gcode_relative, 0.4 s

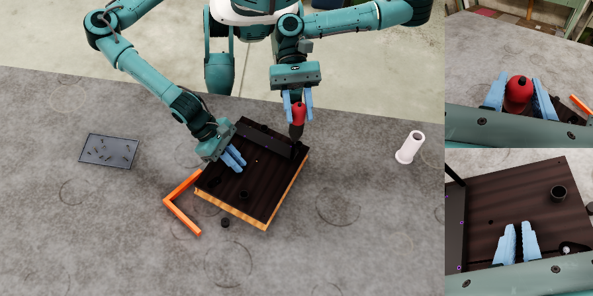R 569 -135 826, 40 59 -70, 83 -56 1, 11. L 567 -5 1015, 92 0 -39, -3 -100 -8, 34. Base. Camera 1154 -239 1830, -54 6 -84, 10 100 0

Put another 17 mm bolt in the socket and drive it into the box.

T2 G91 G1 X0.0 Y0.0 Z0.0 A0.0 B0.0 C0.0 S9.8
